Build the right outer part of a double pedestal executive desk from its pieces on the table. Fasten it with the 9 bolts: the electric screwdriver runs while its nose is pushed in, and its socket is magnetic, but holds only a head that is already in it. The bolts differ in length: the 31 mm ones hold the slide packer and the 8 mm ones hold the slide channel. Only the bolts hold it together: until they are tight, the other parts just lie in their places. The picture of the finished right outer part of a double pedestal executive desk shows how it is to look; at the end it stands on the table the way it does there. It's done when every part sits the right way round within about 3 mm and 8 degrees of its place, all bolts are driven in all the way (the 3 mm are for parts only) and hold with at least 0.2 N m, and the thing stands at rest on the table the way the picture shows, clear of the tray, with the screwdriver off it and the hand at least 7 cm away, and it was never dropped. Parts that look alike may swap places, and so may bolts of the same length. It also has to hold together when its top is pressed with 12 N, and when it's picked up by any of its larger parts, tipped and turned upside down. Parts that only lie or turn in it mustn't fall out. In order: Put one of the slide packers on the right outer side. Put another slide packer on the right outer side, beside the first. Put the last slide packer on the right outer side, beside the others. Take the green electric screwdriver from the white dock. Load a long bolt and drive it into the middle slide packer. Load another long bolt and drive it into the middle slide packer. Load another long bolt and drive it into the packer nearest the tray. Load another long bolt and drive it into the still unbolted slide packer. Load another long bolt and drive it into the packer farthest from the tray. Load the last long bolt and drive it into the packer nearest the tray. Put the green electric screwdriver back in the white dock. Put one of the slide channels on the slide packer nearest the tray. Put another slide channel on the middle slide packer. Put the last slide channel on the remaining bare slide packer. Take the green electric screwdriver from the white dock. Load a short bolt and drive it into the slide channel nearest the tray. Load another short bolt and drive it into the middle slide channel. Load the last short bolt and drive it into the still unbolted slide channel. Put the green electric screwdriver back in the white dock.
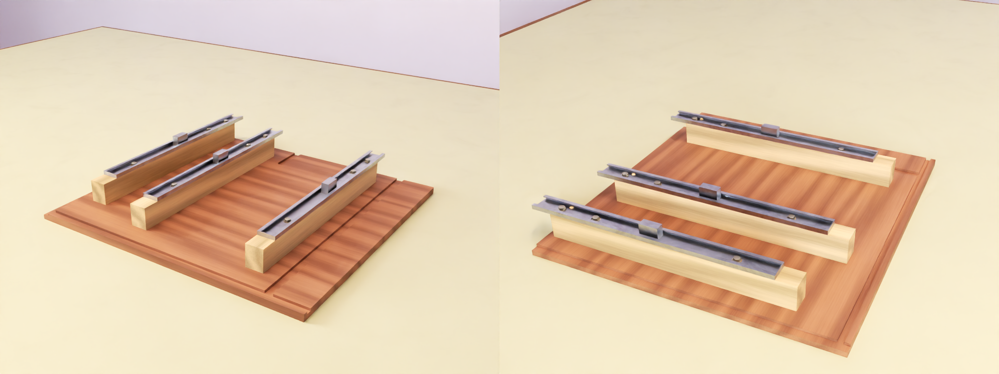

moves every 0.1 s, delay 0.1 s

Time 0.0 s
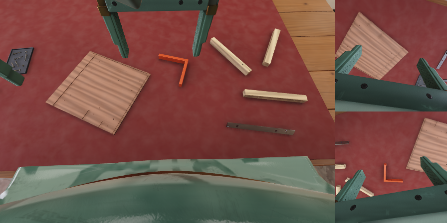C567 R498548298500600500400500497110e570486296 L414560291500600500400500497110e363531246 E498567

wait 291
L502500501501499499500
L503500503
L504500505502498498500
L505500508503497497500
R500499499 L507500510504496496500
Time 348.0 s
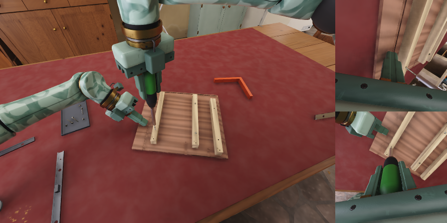C550 R490563317500600499580500560030e561510307 L481609326569572488571430488000e397563278 E492550

R501499499
hold
hold
R500499500 L500504499
hold
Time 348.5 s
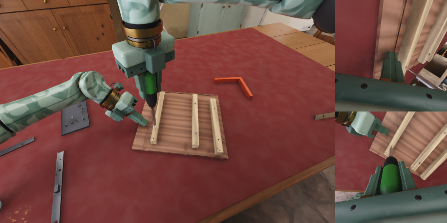C550 R490563317500600499580500560030e561510307 L481609326569572488571430488000e397563278 E492550

hold
hold
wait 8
R501500501
R501500502
R501500502
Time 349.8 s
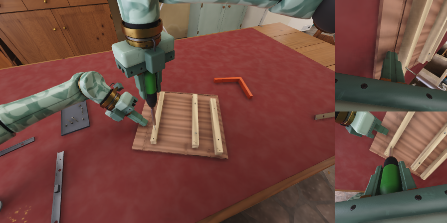C550 R490563317500600499580500561030e561511307 L481609326569572488571430488000e397563277 E492550

hold
hold
R500501500
R500502499
R500504499
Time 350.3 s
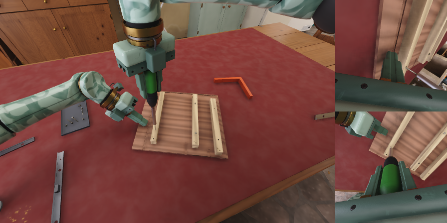C550 R490563318500600499580501560030e561511307 L481609326569572488571430488000e397563278 E492550

R500505499
R500499500
hold
hold
hold
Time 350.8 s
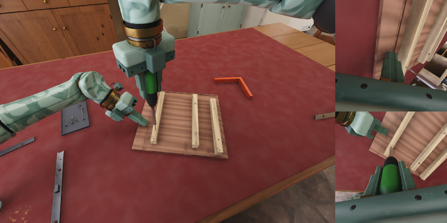C550 R490563317500600499580500560030e561511307 L481609326569572488571430488000e397563278 E492550

hold
hold
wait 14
R499499500
hold
R500500501
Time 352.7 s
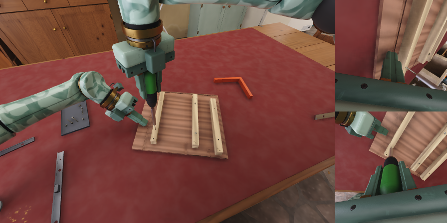C550 R490563317500600499580500560030e561511307 L481609326569572488571430488000e397563277 E492550

hold
R501499500
R501499499
R501499498
hold
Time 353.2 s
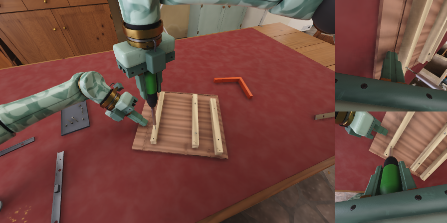C550 R490563318500600499580500560030e561511307 L481609326569572488571430488000e397563277 E492550

hold
R500501500
R500503500
R500505500
R500505499
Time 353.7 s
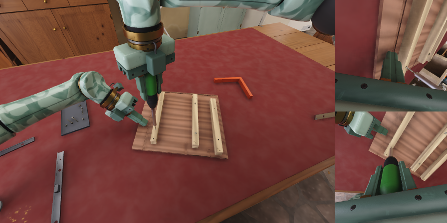C550 R490565317500600499580500560030e562511307 L481609326569572488571430488000e397563277 E492550

R500505499
R500505500
R500505500
R500505500 L501503499
R500504499
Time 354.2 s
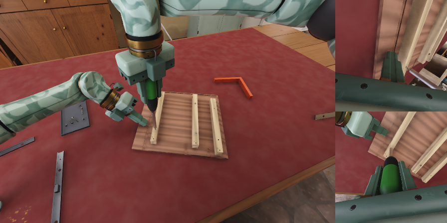C550 R490568317500600499580500560030e562513308 L481609326569572488571430488000e397563277 E492550

R500504499
R501503499
R501503500
L500504499
R500499500500500500500
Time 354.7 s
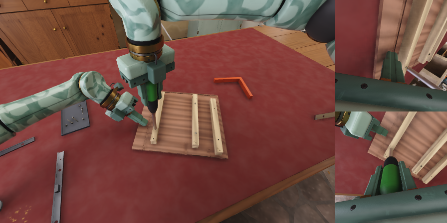C550 R490569317500600499580501560030e562514308 L481609326569572488571430488000e397563278 E492550

hold
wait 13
R500501500
R500503500
hold
R500503500
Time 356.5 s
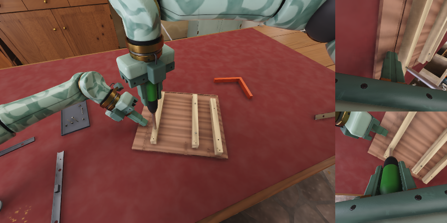C550 R490569317500600500580500560030e562514308 L481609326569572488571430488000e397563278 E492550

R500503500
R500504500
hold
hold
R500504500
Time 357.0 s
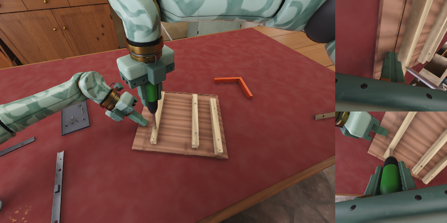C550 R490570317500600500580500560030e562515308 L481609326569572488571430488000e397563278 E492550

hold
hold
hold
hold
R500504500
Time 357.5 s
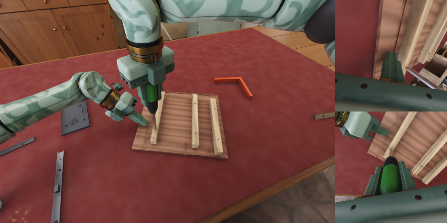C550 R490570317500600500580500560030e562515308 L481609326569572488571430488000e397563278 E492550

hold
hold
hold
R501504500
hold
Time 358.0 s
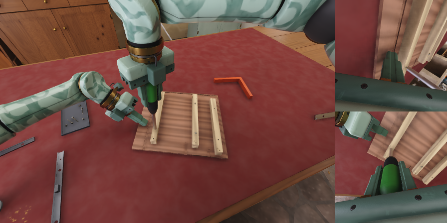C550 R490570317500600500580500561030e562515308 L481609326569572488571430488000e397563278 E492550

hold
R500504500500500499500
hold
hold
hold
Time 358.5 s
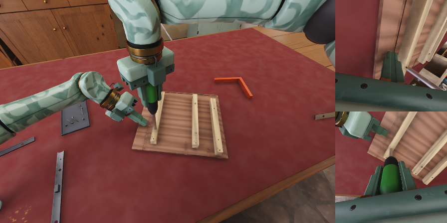C550 R490571317500600500580500561030e562515308 L481609326569572488571430488000e397563278 E492550

hold
hold
R501504500
hold
R500504500
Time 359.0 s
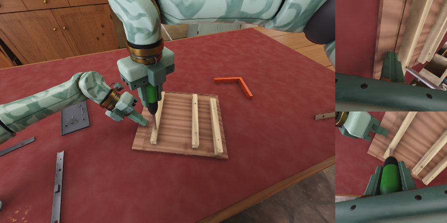C550 R490571317500600500580500561030e562515308 L481609326569572488571430488000e397563278 E492550

R500504500
hold
R501504500
hold
hold
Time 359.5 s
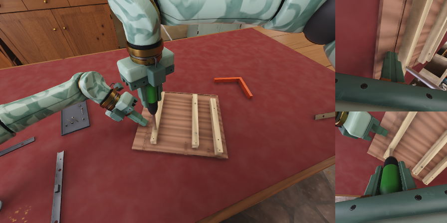C550 R490571317500600500580500561030e562515309 L481609326569572488571430488000e397563278 E492550

hold
R500504500
hold
R501504500
R501504500
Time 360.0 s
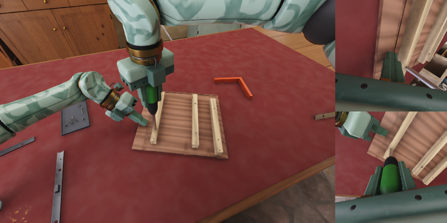C550 R490571317500600500580500561030e562515309 L481609326569572488571430488000e397563278 E492550

hold
hold
hold
R501504500
hold
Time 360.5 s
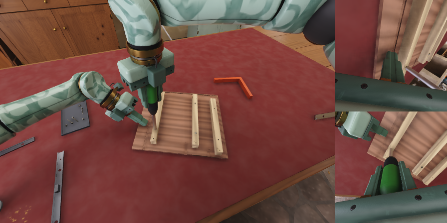C550 R490571317500600500580500561030e562515309 L481609326569572488571430488000e397563278 E492550

R500504500
R500504500
hold
R501504500
hold
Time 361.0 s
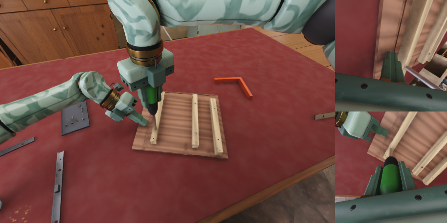C550 R490571317500600500580500561030e562515309 L481609326569572488571430488000e397563278 E492550

hold
hold
R501505500
hold
hold
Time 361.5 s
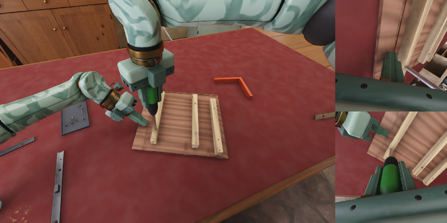C550 R490572317500600500579500561030e562516309 L481609326569572488571430488000e397563278 E492550

hold
hold
Re498489497
hold
R500504500
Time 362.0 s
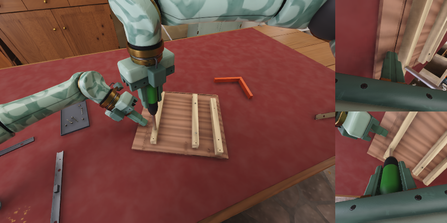C550 R490571317499600500580501561030e562513308 L481608326569572488571430488000e396562277 E492550

hold
hold
hold
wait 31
R501503500
R501501500
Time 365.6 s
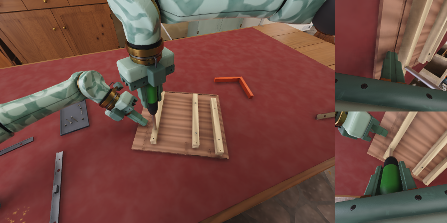C550 R490571317500600500580500560030e562511307 L481608326569572488571430488000e396562277 E492550

R501499500
R500497500
R500494500
R501490500
R501483500
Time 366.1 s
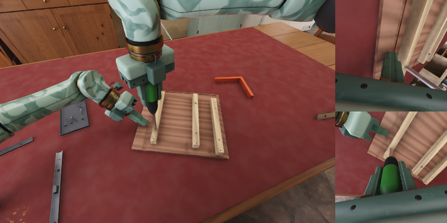C550 R490569317500600500580500561030e562510307 L481607325569572488571430488000e396562277 E492550

R500480500 L501502499
R500478499 L501499499
R500478499 L501493499
R500478500 L501484499
R500482500 L499478499
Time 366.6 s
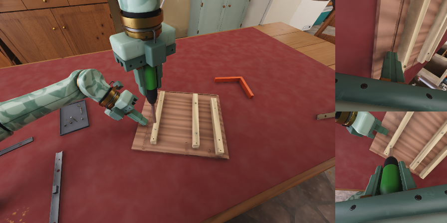C550 R490558317500600500580500561030e561505304 L481605325568572488571431488000e396561277 E492550

R500489499 L495476500500499502500
R500494499 L487478502498497504514
L476484505497495508509
L465492508496492513500
L454499511495489518500
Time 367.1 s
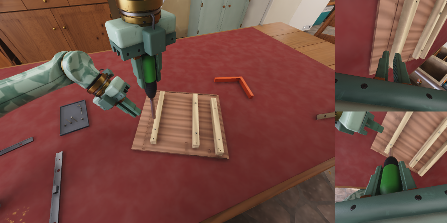C550 R490554317500600500580500561030e561502303 L475595326564576489576435492010e393554277 E492550

L448503512494487520500
L444504514495486521500
L443505514496485521500
L441505514497484521500
L441505513499484521500
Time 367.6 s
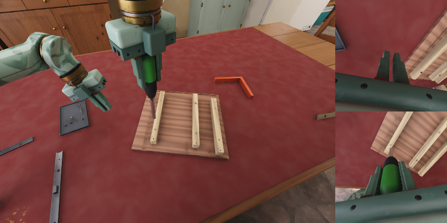C550 R490554317500600500580500561030e561502303 L445597334533594494593469521008e389542276 E492550

L446504512500486520500
L452505511500487517500
L459509509501489514500
L470514506501492511500
L482518503501495507500
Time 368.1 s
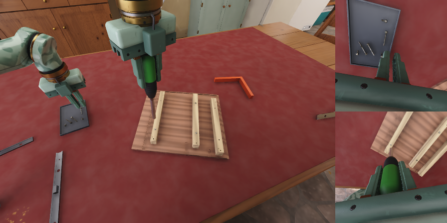C550 R490554317500600500580500561030e561502303 L421600340506600499591495542008e388537275 E492550

L493518502
L498513500
L500507499500500501500
hold
hold
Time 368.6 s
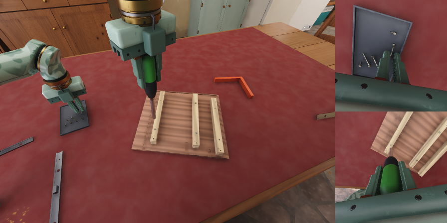C550 R490554317500600500580500561030e561502303 L416607341500600499589500546008e388540275 E492550

hold
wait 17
L500501501500501500500
L499503503500502500500
L499506503500502500500
L499507502500502500500
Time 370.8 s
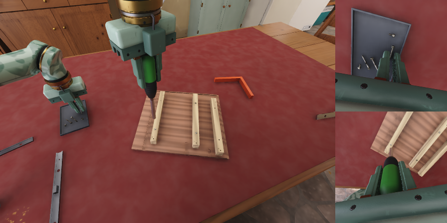C550 R490554317500600500580500561030e561502303 L416608342500600499590501544008e389540276 E492550

L499506501
L500504500
hold
hold
L500503499500500500492
hold
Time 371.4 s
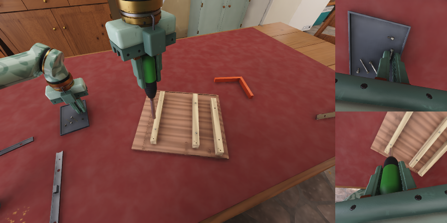C550 R490554317500600500580500561030e561502303 L416610342500600500590500543008e390541277 E492550

hold
hold
hold
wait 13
R500498500500501502500 L500501499
R500498500499503504500 L500499499
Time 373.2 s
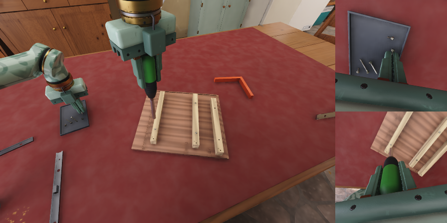C550 R490554317500600500580500560030e561502303 L416610342500600500590500543002e389541277 E492550

R500496499498507508500 L500492499
R500494499497512513500 L500482500
R500492498495515517500 L501473499500502499500
R500491499493517520500 L504467497501505498500
R499491500491519521500 L509471493501510496500
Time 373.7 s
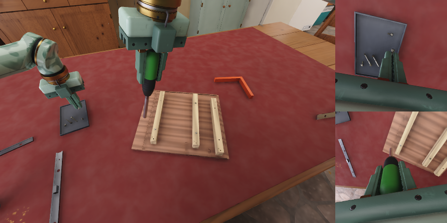C550 R490551316478597496587522543030e571507305 L416602342501600500591499541002e389538276 E492550

R499490500489519522500 L514478490501515493500
R499492499489517520500 L517486488502521491500
R499494499490514517500 L520492486504525490500
R495499499491511514500 L521495484506526489500
R492504499493508510500 L522495483507527488500
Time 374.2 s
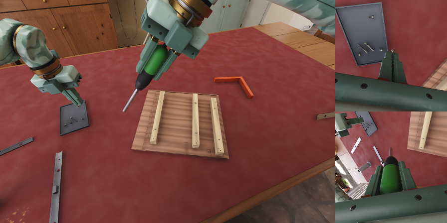C550 R489548317443582492581558508030e587523305 L424593336515599502599484506002e384534271 E492550

R490508498496504506500 L522495483508527488500
R488511498 L523495483509528488500
R490511498500500501500 L523496483511528489500
R494507499 L521496484512526489500
R497502498 L521495485512525489500
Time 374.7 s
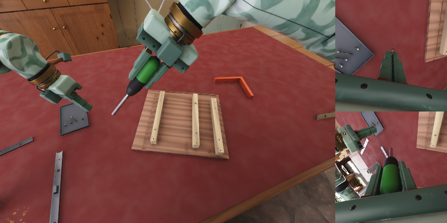C550 R484553316436577491577564501030e587530306 L436591328537593505583469453002e378538264 E492550

R499500499 L521494485513525490500
L521495485515524490500
L522495485516523490500
L522494484517523490500
L522494483519523489500
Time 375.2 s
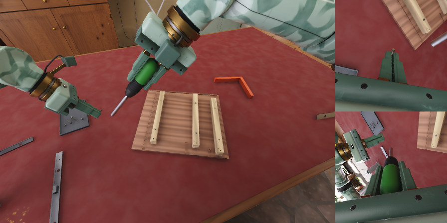C550 R483554316436577491577564501030e586531307 L448588320556582508547476415002e374543258 E492550

L520494484518521490500e494506488
L517495486515517492500
L513496489512512494500
L508498493508507496500
L504498497
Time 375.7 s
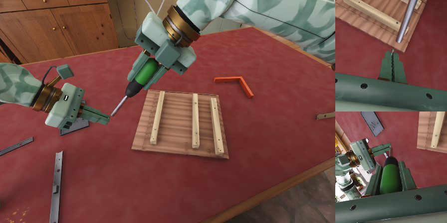C550 R483554316436577491577564501030e586531307 L457586313570570509515498401002e371547253 E492550

L501499499501501499500
hold
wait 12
L500499499500500500509
L501499499
L502498499
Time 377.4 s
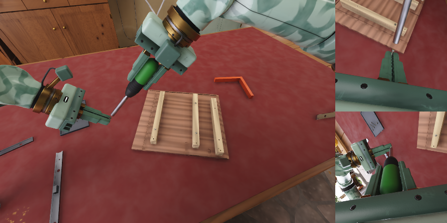C550 R483554316436577491577564501030e586531307 L457586313572569509514499401002e371547252 E492550

L504496500
L505494500
L504494500
L503495499
L503495499
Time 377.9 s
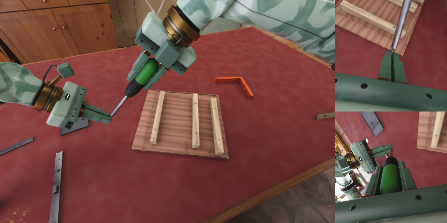C550 R483554316436577491577564501030e586531307 L459584313572569509514499401002e372547253 E492550

L503495500
L503496500
hold
L502498499
hold
